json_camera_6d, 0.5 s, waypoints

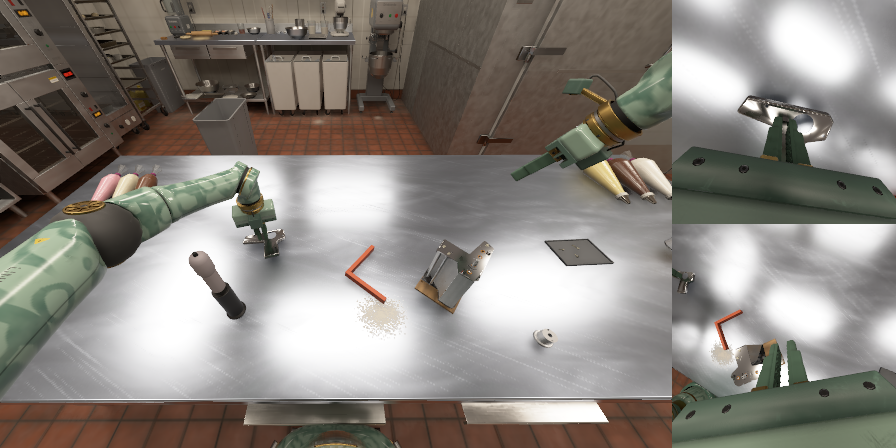R 391 -108 472, -32 36 87, 79 -40 46, 10. L -231 35 705, -1 69 73, 95 -21 21, 7. Base. Head 0 46. Camera 576, 0 -69 -72
{"right": {"position": [0.391, -0.108, 0.472], "rotation": [-0.519, -0.840, 0.157, 0.791, -0.403, 0.460], "gripper": 0.010}, "left": {"position": [-0.231, 0.035, 0.705], "rotation": [-0.297, -0.697, 0.653, 0.955, -0.210, 0.210], "gripper": 0.007}, "base": [0.000, 0.000, 0.000], "head": [0.000, 0.807]}

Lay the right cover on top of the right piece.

{"right": {"position": [0.391, -0.108, 0.472], "rotation": [-0.519, -0.840, 0.157, 0.792, -0.403, 0.459], "gripper": 0.010}, "left": {"position": [-0.230, -0.085, 0.582], "rotation": [-0.296, -0.697, 0.654, 0.955, -0.211, 0.208], "gripper": 0.000}, "base": [0.000, 0.000, 0.000], "head": [-0.002, 0.808]}
